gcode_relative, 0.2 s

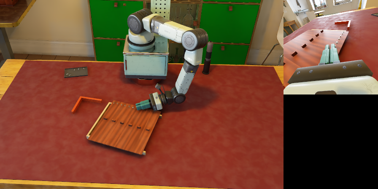R 332 -29 41, 22 -95 -22, -98 -22 0, 6. Camera 1525 58 1129, -77 -4 -64, -5 100 -1

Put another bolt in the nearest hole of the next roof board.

G91 G1 X0.0 Y0.2 Z-0.7 A0.0 B0.0 C0.0 S21.2
